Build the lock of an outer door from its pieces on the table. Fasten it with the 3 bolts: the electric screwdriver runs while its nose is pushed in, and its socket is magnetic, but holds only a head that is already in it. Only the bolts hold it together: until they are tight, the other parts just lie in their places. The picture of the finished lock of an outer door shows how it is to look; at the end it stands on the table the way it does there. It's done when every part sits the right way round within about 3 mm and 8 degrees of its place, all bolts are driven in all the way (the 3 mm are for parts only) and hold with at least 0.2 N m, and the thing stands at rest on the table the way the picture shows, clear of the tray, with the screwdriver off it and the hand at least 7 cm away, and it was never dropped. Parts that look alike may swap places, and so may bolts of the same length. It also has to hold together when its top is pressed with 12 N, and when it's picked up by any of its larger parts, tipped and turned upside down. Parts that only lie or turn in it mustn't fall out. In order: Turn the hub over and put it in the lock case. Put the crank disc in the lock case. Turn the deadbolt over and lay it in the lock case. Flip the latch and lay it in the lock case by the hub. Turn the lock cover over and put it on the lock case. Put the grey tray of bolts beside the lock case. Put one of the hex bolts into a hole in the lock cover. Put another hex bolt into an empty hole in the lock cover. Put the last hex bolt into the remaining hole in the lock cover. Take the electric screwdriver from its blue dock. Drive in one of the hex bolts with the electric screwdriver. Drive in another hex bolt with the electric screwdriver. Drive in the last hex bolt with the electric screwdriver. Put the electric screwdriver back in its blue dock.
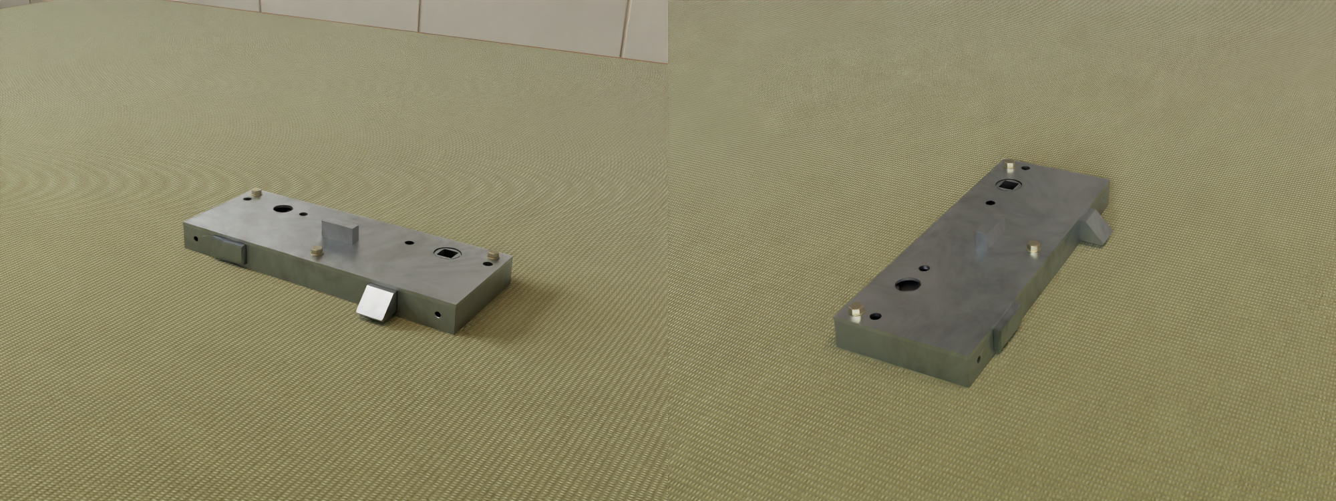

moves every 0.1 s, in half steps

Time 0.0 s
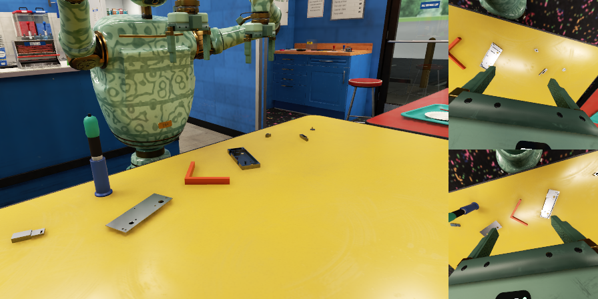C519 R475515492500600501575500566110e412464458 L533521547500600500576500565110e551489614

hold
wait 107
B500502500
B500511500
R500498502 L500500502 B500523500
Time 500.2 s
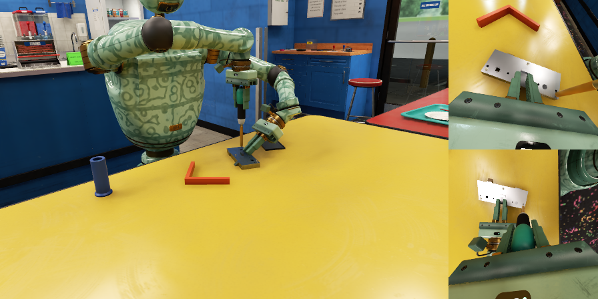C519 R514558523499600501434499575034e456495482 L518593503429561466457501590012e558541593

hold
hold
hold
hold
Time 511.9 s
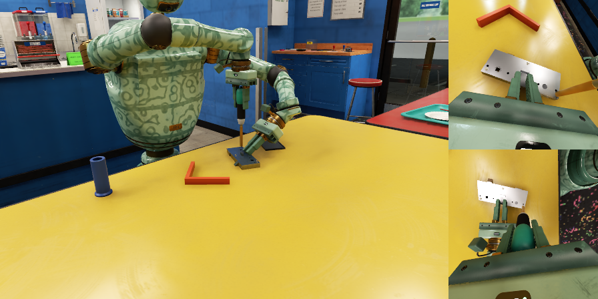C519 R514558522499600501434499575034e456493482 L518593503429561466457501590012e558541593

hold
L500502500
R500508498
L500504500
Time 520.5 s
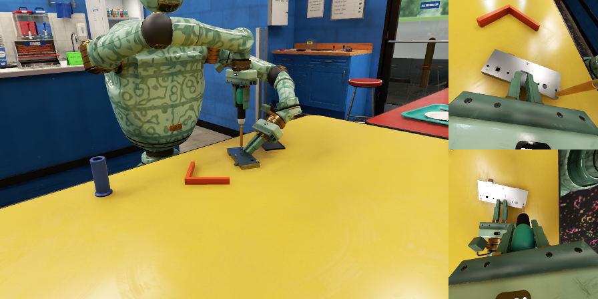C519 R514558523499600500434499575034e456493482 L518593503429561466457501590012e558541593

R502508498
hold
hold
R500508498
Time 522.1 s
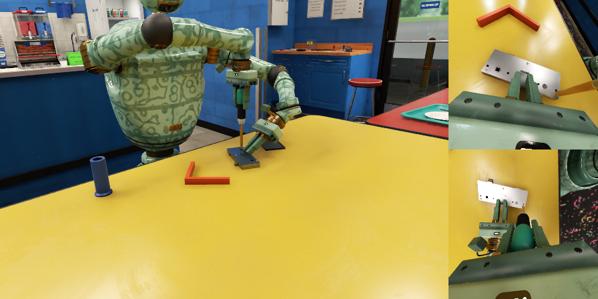C519 R515558523499600500434499575034e457493483 L518593503429561466457501590012e558541593

hold
R500506498
hold
R500510498
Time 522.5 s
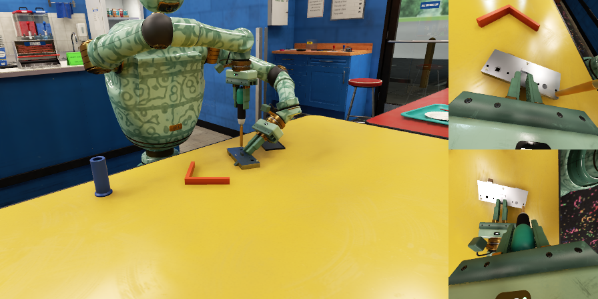C519 R514558523499600500434499575034e456493482 L518593503429561466457501590012e558541593

hold
hold
R502508498
hold
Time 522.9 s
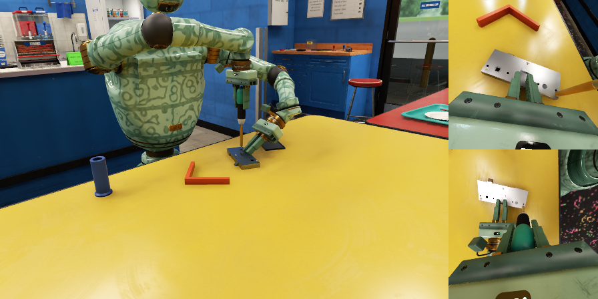C519 R515558523499600500434499575034e456493482 L518593503429561466457501590012e558541593

hold
hold
R500510498
hold
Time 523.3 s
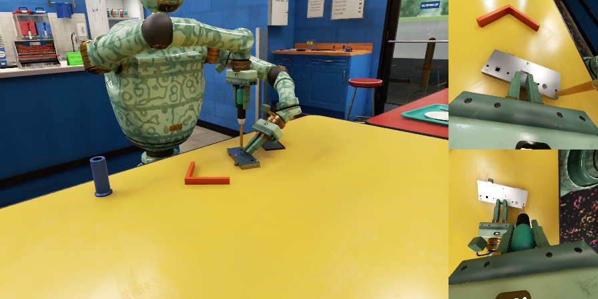C519 R514558523499600500434499575034e457493483 L518593503429561466457501590012e558541593

R500508498
hold
hold
hold
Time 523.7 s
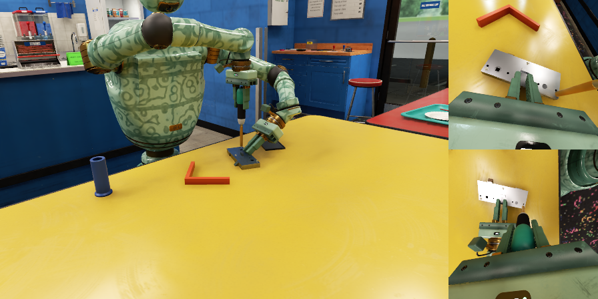C519 R514558523499600500434499575034e456493482 L518593503429561466457501590012e558541593

hold
hold
hold
hold
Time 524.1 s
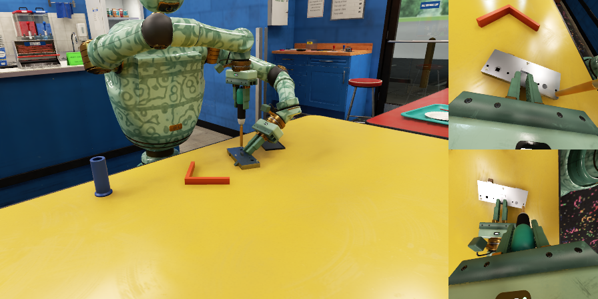C519 R514558523499600500434499575034e456493482 L518593503429561466457501590012e558541593

hold
hold
R502510498
hold
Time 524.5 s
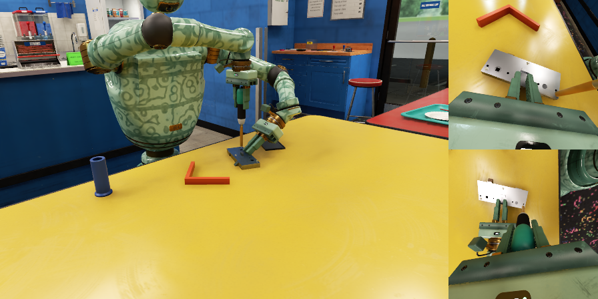C519 R515558523499600500434499575034e456493482 L518593503429561466457501590012e558541593

hold
R500508498
hold
hold
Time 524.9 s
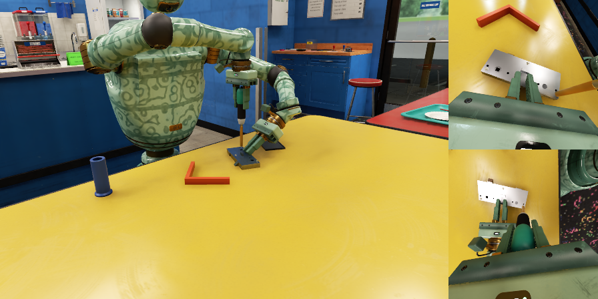C519 R514558523499600500434499575034e456493482 L518593503429561466457501590012e558541593

hold
hold
R500510498
hold
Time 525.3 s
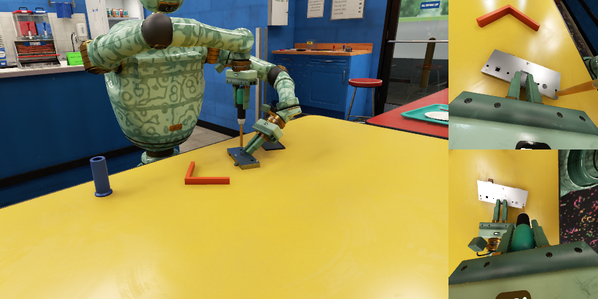C519 R514558523499600500434499575034e456493482 L518593503429561466457501590012e558541593

hold
hold
R502508498
hold
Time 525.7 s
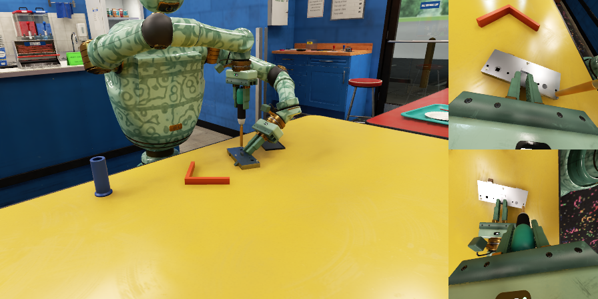C519 R515558523499600500434499575034e456493482 L518593503429561466457501590012e558541593

hold
hold
hold
hold
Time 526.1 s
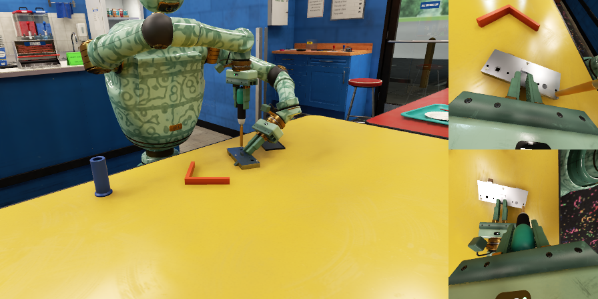C519 R515558523499600500434499575034e457493483 L518593503429561466457501590012e558541593

hold
R500510498
hold
R500508498
